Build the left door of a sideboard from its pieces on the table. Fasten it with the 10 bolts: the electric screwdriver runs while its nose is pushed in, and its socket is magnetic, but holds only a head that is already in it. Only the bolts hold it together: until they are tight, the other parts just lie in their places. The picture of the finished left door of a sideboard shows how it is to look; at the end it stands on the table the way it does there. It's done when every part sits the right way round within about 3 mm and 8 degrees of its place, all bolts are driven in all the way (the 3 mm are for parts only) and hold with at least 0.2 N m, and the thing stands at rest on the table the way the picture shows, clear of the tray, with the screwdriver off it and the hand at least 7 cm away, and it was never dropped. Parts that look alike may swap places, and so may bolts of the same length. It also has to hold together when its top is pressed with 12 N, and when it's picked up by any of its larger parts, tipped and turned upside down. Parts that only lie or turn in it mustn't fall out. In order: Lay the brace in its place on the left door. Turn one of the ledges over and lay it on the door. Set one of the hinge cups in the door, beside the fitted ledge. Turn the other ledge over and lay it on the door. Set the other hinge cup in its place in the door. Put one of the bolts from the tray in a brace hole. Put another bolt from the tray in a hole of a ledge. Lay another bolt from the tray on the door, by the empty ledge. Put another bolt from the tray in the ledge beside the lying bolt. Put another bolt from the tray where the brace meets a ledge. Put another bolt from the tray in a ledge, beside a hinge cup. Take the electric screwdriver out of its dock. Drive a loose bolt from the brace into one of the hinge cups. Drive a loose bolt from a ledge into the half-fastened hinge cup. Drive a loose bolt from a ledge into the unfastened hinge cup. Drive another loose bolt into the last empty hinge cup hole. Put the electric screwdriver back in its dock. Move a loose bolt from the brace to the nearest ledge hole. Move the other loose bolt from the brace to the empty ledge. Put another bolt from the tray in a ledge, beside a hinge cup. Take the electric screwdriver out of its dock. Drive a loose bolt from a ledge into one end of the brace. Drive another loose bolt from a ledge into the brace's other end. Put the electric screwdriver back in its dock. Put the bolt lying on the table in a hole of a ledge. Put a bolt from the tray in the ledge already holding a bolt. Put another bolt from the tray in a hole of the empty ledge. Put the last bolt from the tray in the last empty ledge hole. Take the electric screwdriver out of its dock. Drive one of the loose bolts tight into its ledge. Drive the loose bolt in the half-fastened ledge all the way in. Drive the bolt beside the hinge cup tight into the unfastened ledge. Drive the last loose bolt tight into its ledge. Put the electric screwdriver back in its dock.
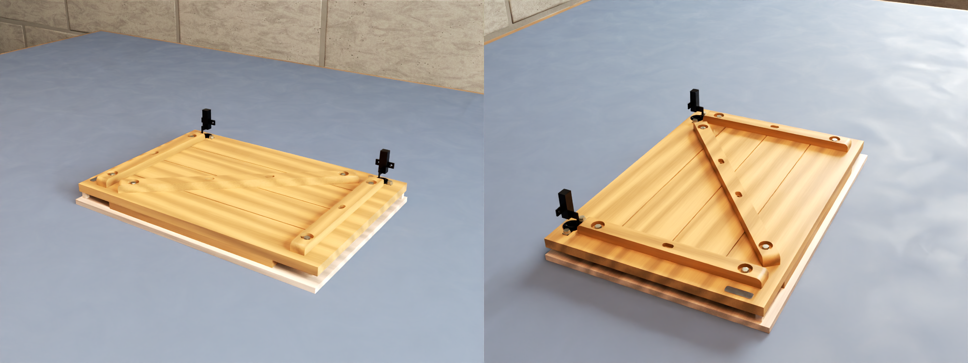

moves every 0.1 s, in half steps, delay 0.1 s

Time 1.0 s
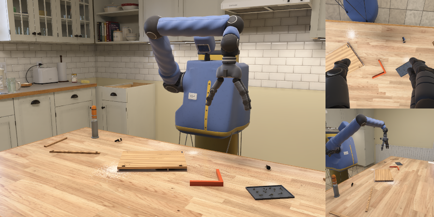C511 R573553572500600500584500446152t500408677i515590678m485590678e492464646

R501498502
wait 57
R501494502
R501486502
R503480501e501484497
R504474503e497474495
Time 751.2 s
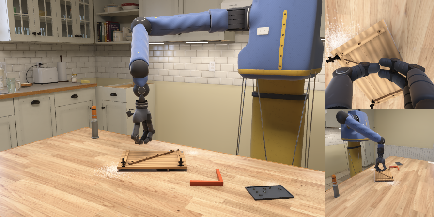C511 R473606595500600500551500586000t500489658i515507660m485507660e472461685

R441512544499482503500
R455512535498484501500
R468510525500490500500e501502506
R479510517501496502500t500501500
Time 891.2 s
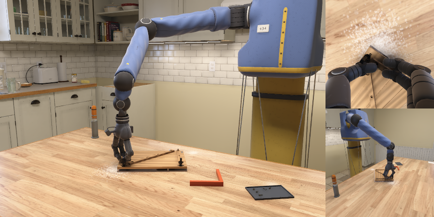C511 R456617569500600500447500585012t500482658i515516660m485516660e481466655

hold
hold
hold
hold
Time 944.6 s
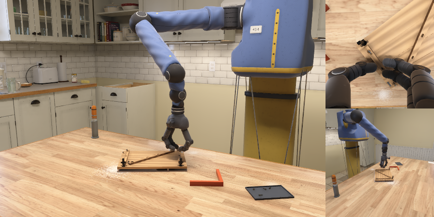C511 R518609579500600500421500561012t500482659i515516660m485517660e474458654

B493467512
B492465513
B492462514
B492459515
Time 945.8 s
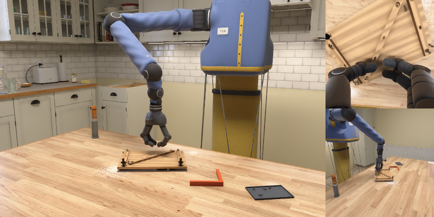C511 R491609596500600500413500549012t500482659i515516660m485517660e438458662

B489448519
B489447520
B490448520
B490449519
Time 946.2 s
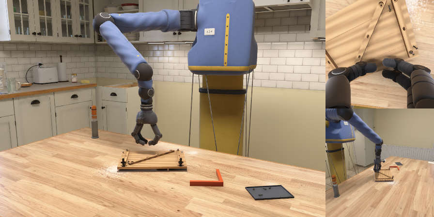C511 R480609601500600500410500544012t500482659i515516660m485517660e423458665

B489449518
B490450518
B490450519
B490452518
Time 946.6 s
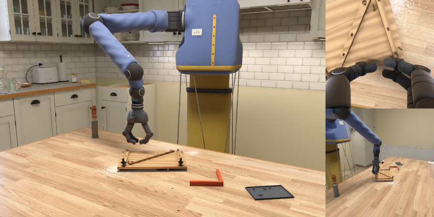C511 R469609606500600500408500538012t500482659i515516660m485517660e408458666

B490454517
B491455517
B491457516
B491459515
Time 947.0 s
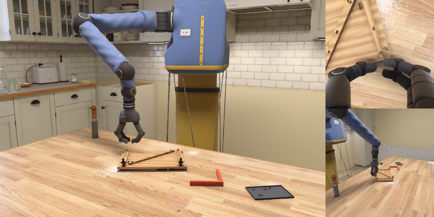C511 R458609610500600500406500533012t500482659i515516660m485517660e394458666

B492461514
B493464513
B493466513
B493469512
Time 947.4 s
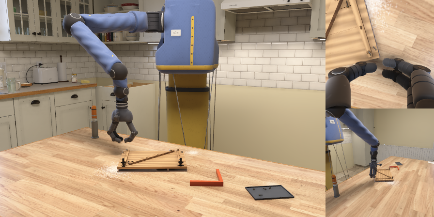C511 R449609613500600500404500529012t500482659i515516660m485517660e382458666

B494473510
B495476509
B496479508
B496481507
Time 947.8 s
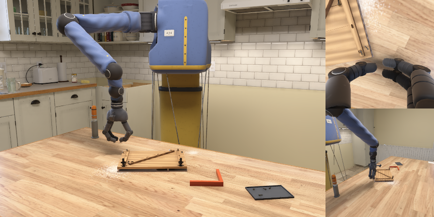C511 R443609614500600500404500526012t500482659i515516660m485517660e374458666

B497485505
B498489504
B498492503
hold
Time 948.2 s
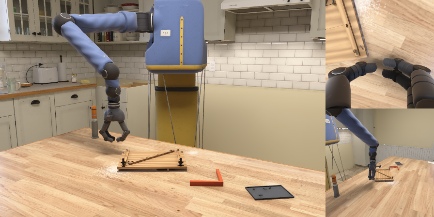C511 R439609615500600500403500525012t500482659i515516660m485517660e369458666

hold
hold
hold
hold
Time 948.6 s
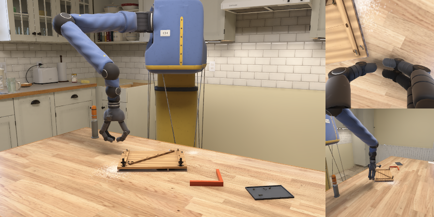C511 R440609615500600500403500525012t500482659i515516660m485517660e369458666

hold
hold
hold
hold
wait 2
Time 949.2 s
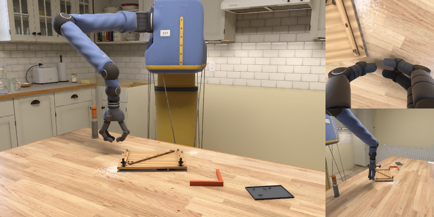C511 R439609615500600500403500525012t500482659i515516660m485517660e369458666

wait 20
B500502493
B501505479
B502509464
B502512451
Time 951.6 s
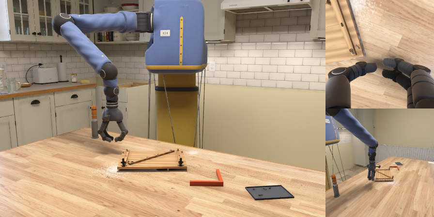C511 R437609616500600501404500526012t500482659i515516660m485517660e366458670

B503514441
B503516435
B503517431
B504517432
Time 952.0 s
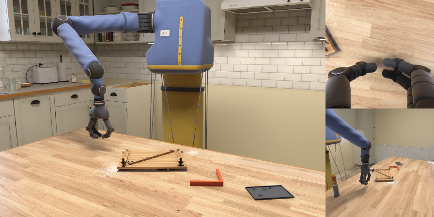C511 R418609630500600500409500541012t500482659i515516660m485517660e356458697

B503515437
B502513447
B502510459
Ri500501500 B501506473
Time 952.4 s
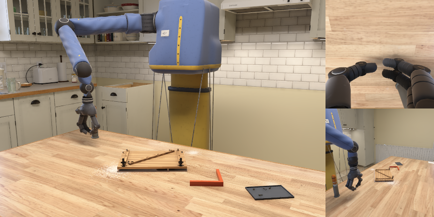C511 R398609652500600500419500559012t500482659i515516660m485517660e350458728

B500503488
hold
hold
hold
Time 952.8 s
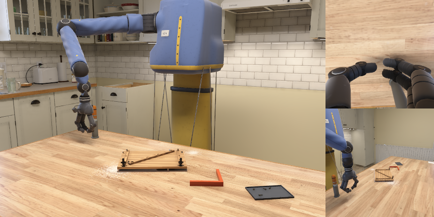C511 R392609660500600500423500564012t500482659i515517660m485517660e349458736

hold
hold
hold
hold
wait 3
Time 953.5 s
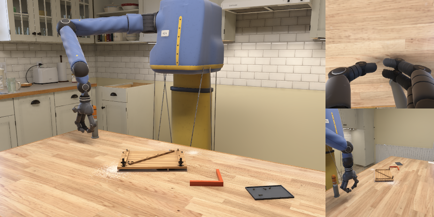C511 R392609660500600500423500564012t500482659i515517660m485517660e349458736

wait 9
R503496501
R503482501
R502466499
R501454502
R501448506500504500500
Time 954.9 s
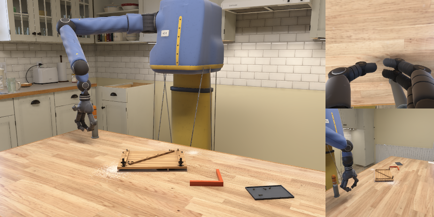C511 R392606660500600500423500564012t500482659i515517660m485517660e349456737

R504448509500520500500
R504452507501540502500
R504448509503556501500
R504438513502562499500e491480527
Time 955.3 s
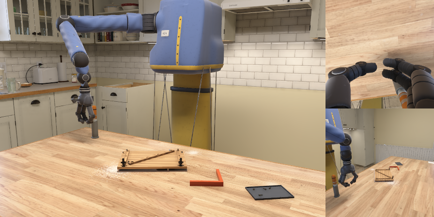C511 R392595661500600500434500575012t500482659i515517660m485517660e347451741

R507426514500564500500
R510418515500566500500
R508416516502566499500
R505420515503564501500e494468525
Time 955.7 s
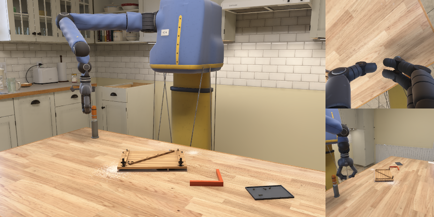C511 R392580664500600499478501598012t500482659i515517660m485517660e344446749

R503428516503564501500
R504438518502564499500
R507446532502564499500e492482537
R510456553503562501500e493470541
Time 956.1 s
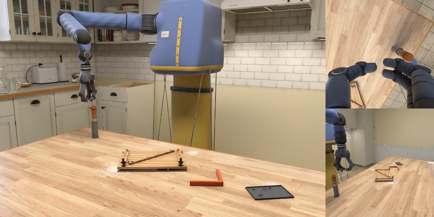C511 R393564668500600499528500596012t500482659i515517660m485517660e343440755

R515472564502562499500e493466546
R517494572502564499500
R515512566500558500500e491510551
R511528559502550499500
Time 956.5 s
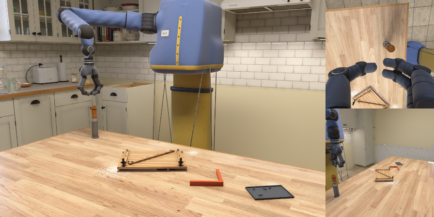C511 R394558679500600500565500576012t500482659i515517660m485517660e341434766

R509524542502538499500
R506518526500526500500
R506508513500514500500
R504500505
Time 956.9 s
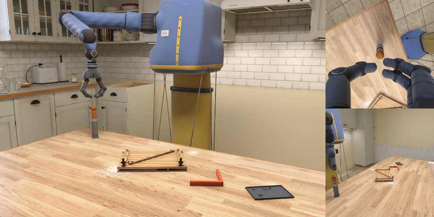C511 R396564690500600500587500550012t500482659i515517660m485517660e340438773

hold
hold
hold
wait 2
Rt500496505i500504505m500504505
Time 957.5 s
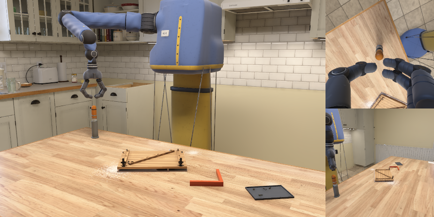C511 R396565691501600500589499546012t500482659i515517660m485517660e340439773

Rt500477516i500523516m500523516
Rt500451521i500550521m500550521
Rt500439513i500559514m500559514
Rt500453503i500550502m500550502
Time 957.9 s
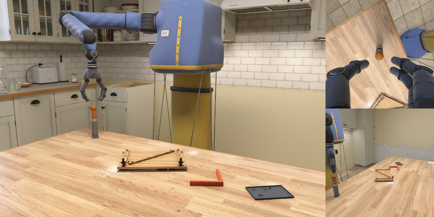C511 R396565691501600500589499546080t500448679i515551680m485551680e340439773

Rt500475497
Rt500487497i500513497m500513497
Rt500494498
Rt500496498m500502499
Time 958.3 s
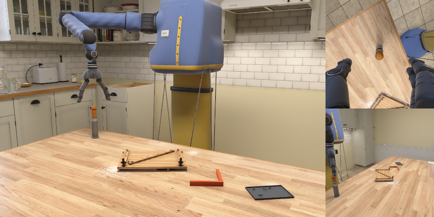C511 R396565691501600500589499546152t500410678i515590679m485590679e340439773

Rt500499499
hold
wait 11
Rt500501500i500499500m500499500
R503506501t500510500i500491500m500491500
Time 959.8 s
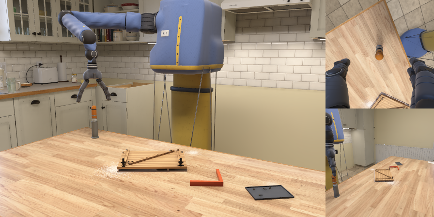C511 R396565691501600500589499546152t500408676i515591678m485590678e340439773

R501520502501500502500t500513500i500488500m500488500
R499534503t500512500i500490500m500489500
R499542503t500509499i500490499m500489499
R500544504t500507500i500490500m500489500e500522496
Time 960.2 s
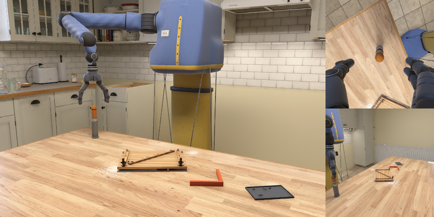C511 R396569692500600501589500546136t500420677i515579679m485578678e340441772

R504544503t500506500i500490500m500489500
R505544502t500506500i500489500m500488500
R504544503t500506500i500489500m500488500
R504538503t500507500i500489500m500488500
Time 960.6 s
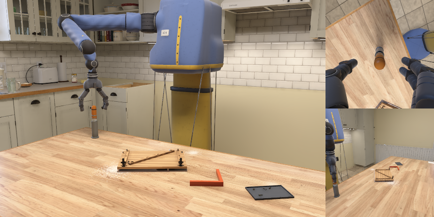C511 R396579692500600501589500546117t500428677i515569679m485567678e340447770

R503532501t500508500i500489500m500488500
R503518501t500509500i500489500m500488500
R504506503t500509500i500489500m500495500
Rt500509500i500495500m500495500
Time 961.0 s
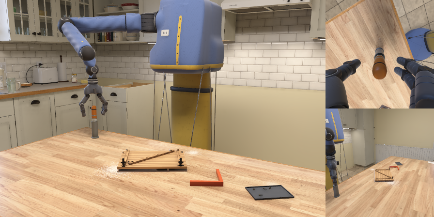C511 R396587692500600501589500546091t500438677i515553678m485550678e340451769

Rt500509500i500495500
Rt500509500
Rt500502500i500495500m500496500
Rt500510499i500489499m500490499
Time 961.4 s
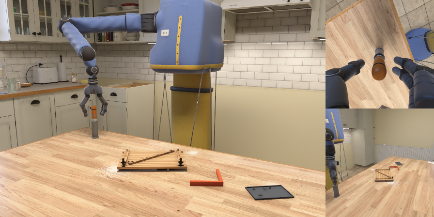C511 R396588692500600501589500546075t500449677i515546678m485546678e340451769

Rt500516497i500483497m500482497
Rt500526495i500477495m500477495
Rt500524494i500478495m500478495
Rt500520495i500481496m500481496
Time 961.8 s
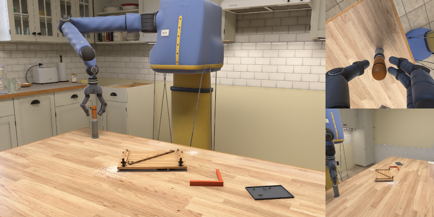C511 R396588692500600501589500546042t500465674i515530676m485529676e340451769

Rt500515496i500485497m500485497
Rt500514497i500484497m500488499
Rt500515496i500484496m500488498
Rt500517495i500483496m500487497
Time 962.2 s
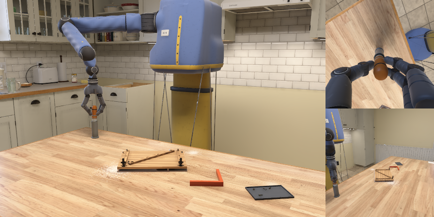C511 R396587692500600501589500546020t500476673i515520675m485517674e340451769

Rt500519494i500482495m500486496
Rt500519493i500482494
Rt500520492i500481493m500485495
hold
hold
hold
hold
Rt500520492
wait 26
R503500501t500519493
R502488499
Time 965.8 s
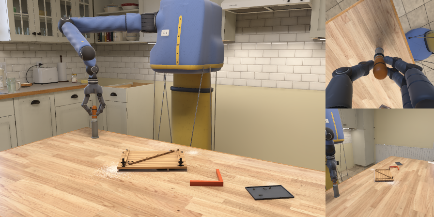C511 R396587692500600501589500546019t500476674i515519677m485515676e340451769

R502474499
R502454499t500520492e499472507
R502438499501500502500
R503432501
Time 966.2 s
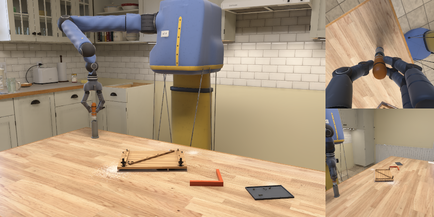C511 R395582692500600500589500546019t500475675i515518677m485515676e340448770

R504432500
R503428501
R499420498e499460521
R500420500
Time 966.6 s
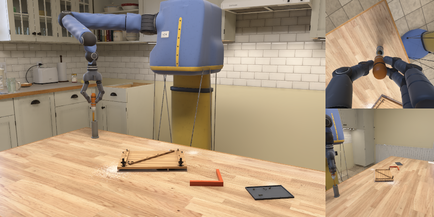C511 R395565692499600500589500546019t500475675i515518677m485515676e340440773

R503424501
R504438503e501470515
R504456500e504466507
R504476498
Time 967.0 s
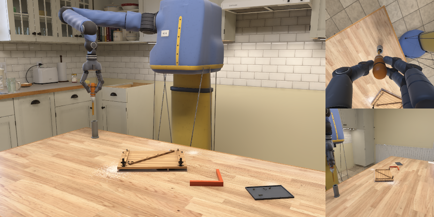C511 R395551692499600500589500546019t500475675i515518677m485515676e340432777

R503490501
hold
hold
hold
hold
